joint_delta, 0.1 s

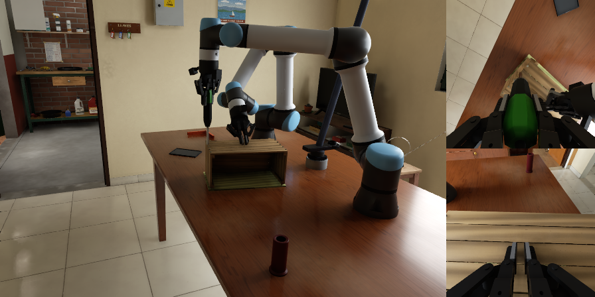R joints 21 7 134 172 49 133, 404 23 182, 13 76 -64, 98 -17 0, 10. L joints 30 20 67 89 89 -30, 547 -27 348, 2 -3 -100, -87 -50 0, 33. Camera 963 1176 561, -36 -88 -31, -93 37 2

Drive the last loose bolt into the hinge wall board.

R501503500500504501500 L500500506506500500491
